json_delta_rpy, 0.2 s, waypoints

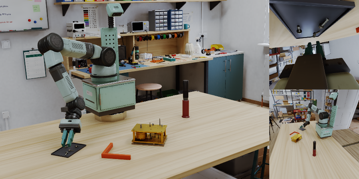R 349 -421 49, 63 -52 -58, 63 77 0, 16. Camera 1736 -913 624, -82 52 -23, 54 84 -4

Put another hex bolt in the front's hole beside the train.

{"arm": {"position": {"x": 4.2, "y": -2.7, "z": -10.0}, "rotation": {"roll": 0.1, "pitch": 0.5, "yaw": 0.5}, "grip": 0.15}}
